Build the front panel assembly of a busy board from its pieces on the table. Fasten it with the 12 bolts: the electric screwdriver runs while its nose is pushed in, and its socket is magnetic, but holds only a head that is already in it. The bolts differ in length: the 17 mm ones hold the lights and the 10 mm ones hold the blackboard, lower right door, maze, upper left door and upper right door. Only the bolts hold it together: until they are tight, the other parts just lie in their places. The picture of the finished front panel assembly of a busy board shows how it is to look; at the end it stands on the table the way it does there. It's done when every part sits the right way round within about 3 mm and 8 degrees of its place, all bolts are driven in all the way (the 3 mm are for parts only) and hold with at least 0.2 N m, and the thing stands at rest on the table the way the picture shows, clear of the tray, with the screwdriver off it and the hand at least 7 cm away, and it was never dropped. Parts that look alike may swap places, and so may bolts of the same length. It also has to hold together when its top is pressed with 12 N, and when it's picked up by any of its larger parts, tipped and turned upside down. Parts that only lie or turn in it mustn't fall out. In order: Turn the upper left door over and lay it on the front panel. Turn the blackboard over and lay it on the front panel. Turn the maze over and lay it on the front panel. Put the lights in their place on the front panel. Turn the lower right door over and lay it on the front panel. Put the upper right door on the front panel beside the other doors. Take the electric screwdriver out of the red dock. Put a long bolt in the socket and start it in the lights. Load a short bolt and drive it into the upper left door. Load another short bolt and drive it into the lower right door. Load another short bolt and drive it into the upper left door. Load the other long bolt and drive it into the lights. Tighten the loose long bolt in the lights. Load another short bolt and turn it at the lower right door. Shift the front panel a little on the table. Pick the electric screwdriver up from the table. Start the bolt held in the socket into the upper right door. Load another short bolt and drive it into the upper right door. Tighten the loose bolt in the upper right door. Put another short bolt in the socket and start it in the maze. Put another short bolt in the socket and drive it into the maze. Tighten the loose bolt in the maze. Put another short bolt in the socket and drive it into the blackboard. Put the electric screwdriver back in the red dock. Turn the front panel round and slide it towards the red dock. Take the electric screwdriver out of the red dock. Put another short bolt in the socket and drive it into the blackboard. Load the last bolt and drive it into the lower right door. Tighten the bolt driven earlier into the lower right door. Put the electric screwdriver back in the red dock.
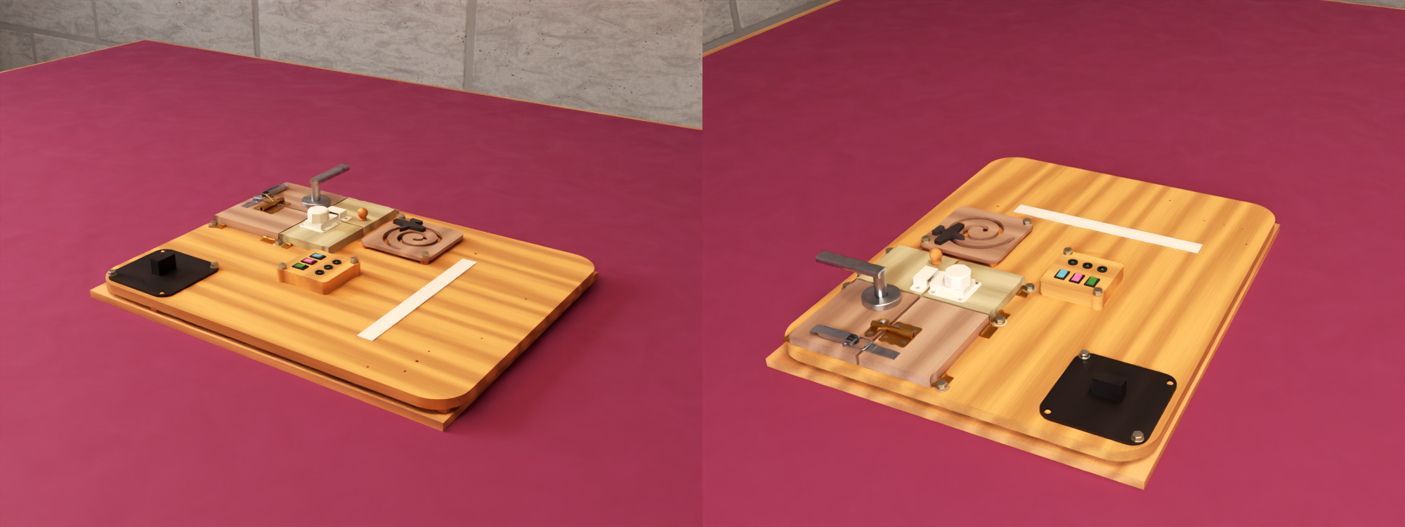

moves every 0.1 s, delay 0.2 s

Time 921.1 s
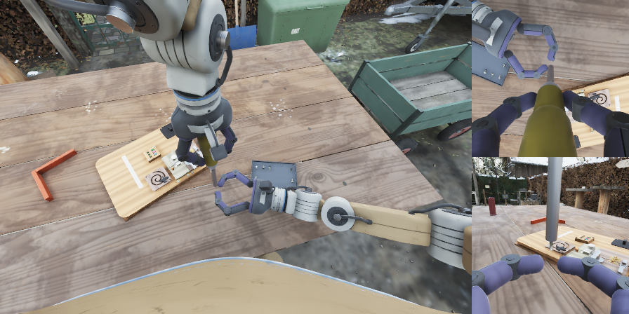C557 R485622303402500520520501598012t500486630i500514630e598593265 L485583303499600501408499460022t500519645i500480646e435497295 E500557

hold
hold
hold
hold
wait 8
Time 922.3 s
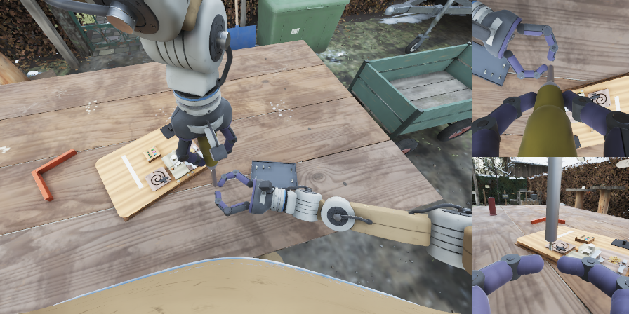C557 R485622303402500520520501598012t500486630i500514630e598593265 L485583303499600501408499460022t500519645i500480646e435497295 E500557

hold
hold
hold
hold
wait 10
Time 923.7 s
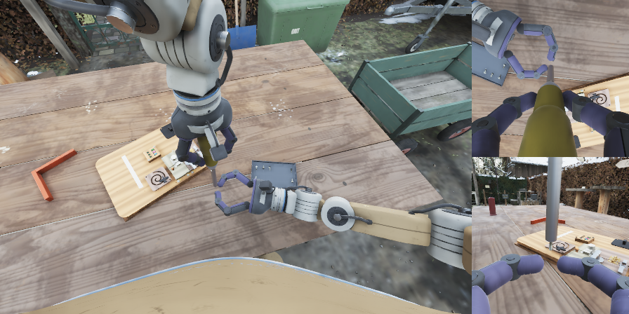C557 R485622303402500520520501598012t500486630i500514630e598593265 L485583303499600501408499460022t500519645i500480646e435497295 E500557

hold
hold
hold
hold
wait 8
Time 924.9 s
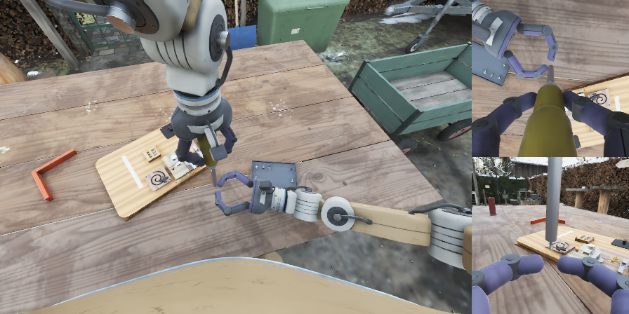C557 R485622303402500520520501598012t500486630i500514630e598593265 L485583303499600501408499460022t500519645i500480646e435497295 E500557

hold
hold
hold
hold
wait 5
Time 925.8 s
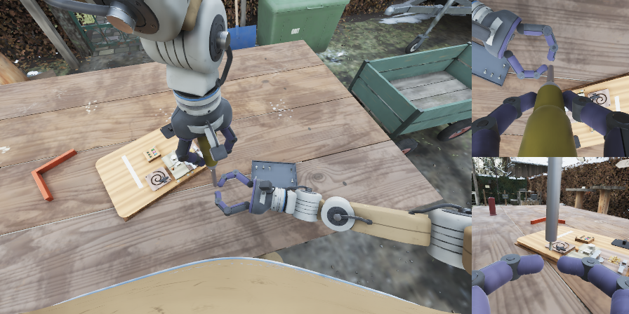C557 R485622303402500520520501598012t500486630i500514630e598593265 L485583303499600501408499460022t500519645i500480646e435497295 E500557

hold
hold
hold
hold
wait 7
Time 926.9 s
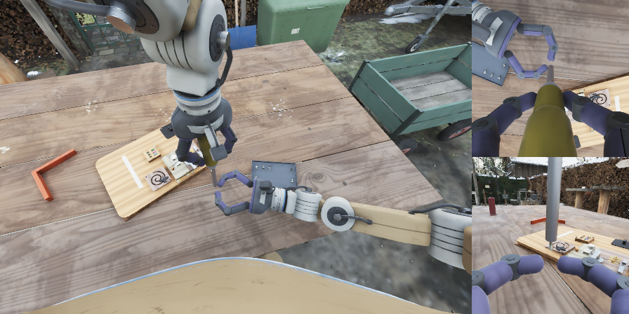C557 R485622303402500520520501598012t500486630i500514630e598593265 L485583303499600501408499460022t500519645i500480646e435497295 E500557

hold
hold
hold
hold
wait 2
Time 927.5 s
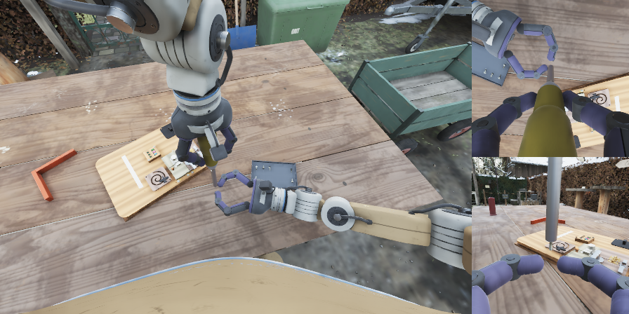C557 R485622303402500520520501598012t500486630i500514630e598593265 L485583303499600501408499460022t500519645i500480646e435497295 E500557

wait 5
R500499499
L500497499
R501499499 L499496499
R507498498501499499500 L498495499
R513498498502498497500 L496494501500501500500e498493496
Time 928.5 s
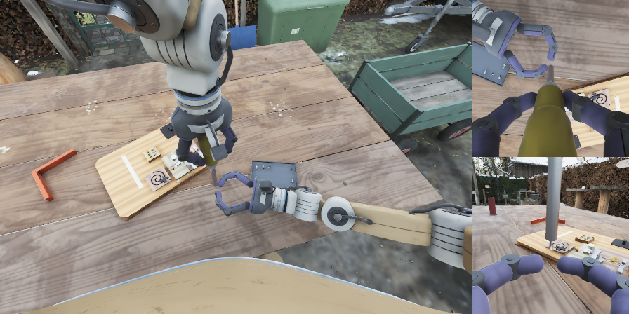C557 R485622303402500520520501598012t500486630i500514630e598593265 L485583303499600501408499460022t500519645i500480646e435497295 E500557

R518499500505496492500 L491495507500503500500e494490494
R521499503509493487500 L484497513500505500500
R519499506512490482500 L475501521500508500500
R515499510514487479500 L467504528500511500500
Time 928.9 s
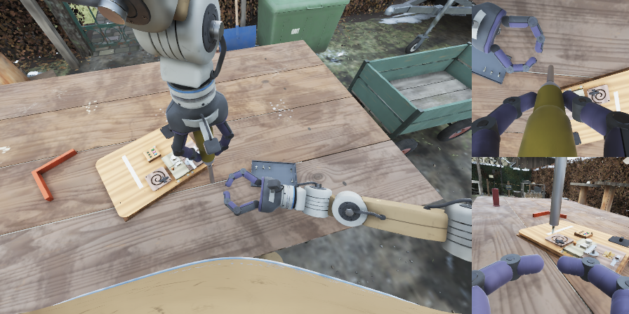C557 R490622303402505517517496599012t500486630i500514630e603590266 L483582305498600501407499462022t500519645i500480646e433494293 E500557

R514500510515485477500 L463506531500512500500
R514499510516484476500 L463507531500512500500
R514499510515484477500 L464507530501512500500
R514499510514483477500 L463507530501512500500
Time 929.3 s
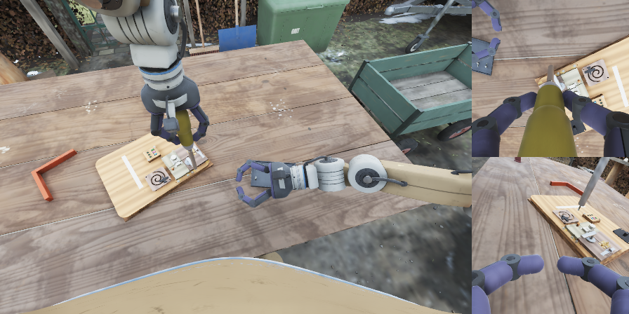C557 R499623307407536502491472596012t500486630i500514630e609576276 L469585318499600501402499478022t500519645i500480646e424496294 E500557

R513499509514483478500 L463507530501512500500
R513499510514482477500e478461530 L464507531501512500500
R513499510513481477500 L464507532501512500500
R513499510513481477500 L465507532501512500500e496516507
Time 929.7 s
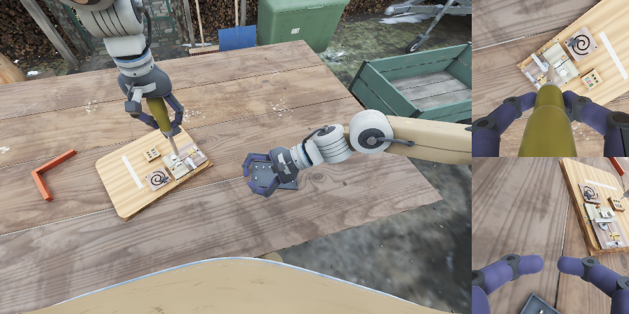C557 R505624310421561493462461584012t500486630i500514630e606562288 L456588330500600501400500494022t500519645i500480646e416499295 E500557

R513500509512481478500 L468506529501511500500
R513499509511480478500 L472505525501510501500e501518508
R512499509511479477500 L479503518501508501500
R512500509510479477500 L487502511501505500500
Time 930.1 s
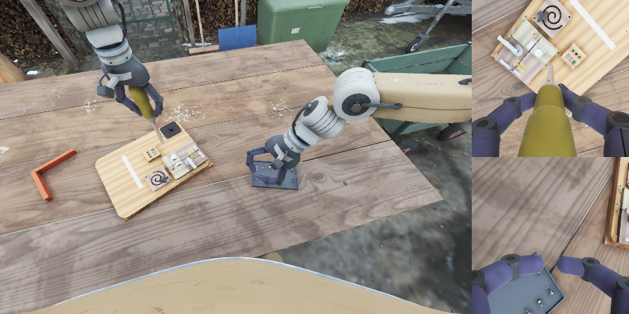C557 R513625316451587488426466559012t500486630i500514630e595547298 L440592346501600501401501513022t500519645i500480646e413504297 E500557

R512501508509479478500 L494499504
R512501507508479478500 L499498500
R512501508508480479500e449482502 L501498498501500501500
R511501507507483481500 Le504504503
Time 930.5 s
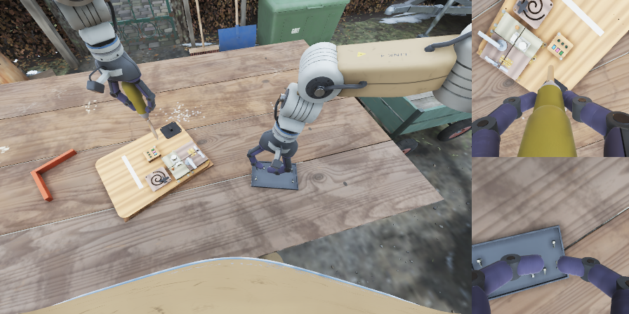C557 R519626319481598491407485532012t500486630i500514630e578536304 L435594350501600501402501519022t500519645i500480646e413508299 E500557

R508501505505487486500
R506501501503492490500
R503498501502496495500
hold
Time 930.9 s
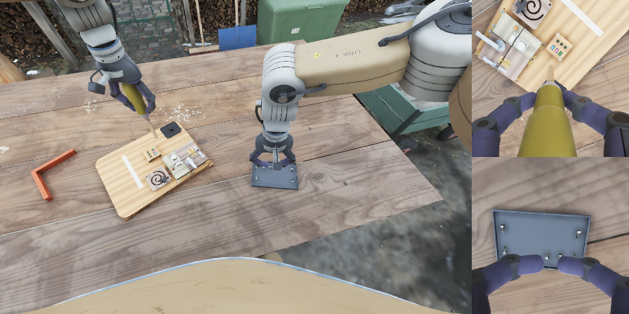C557 R525627323510599499401510506012t500486630i500514630e562531304 L435594350501600502402500519022t500519645i500480646e413509299 E500557

hold
hold
hold
hold
